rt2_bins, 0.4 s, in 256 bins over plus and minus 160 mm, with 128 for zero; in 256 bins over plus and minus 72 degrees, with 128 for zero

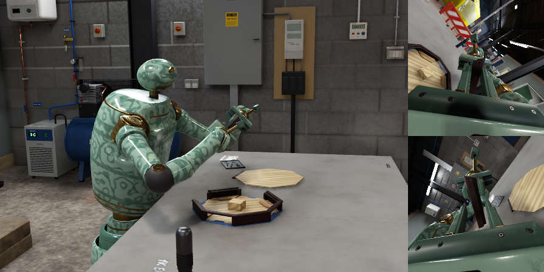R 448 -16 1030, -1 100 0, 70 0 -71, 38. L 473 9 1051, 0 -100 0, -70 0 71, 21. Base. Camera 797 -1868 1373, -23 95 -19, 97 23 -2

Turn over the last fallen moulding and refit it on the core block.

0 129 136 128 128 128 128 166 128 128 128 128 128 128 216 128 128 128
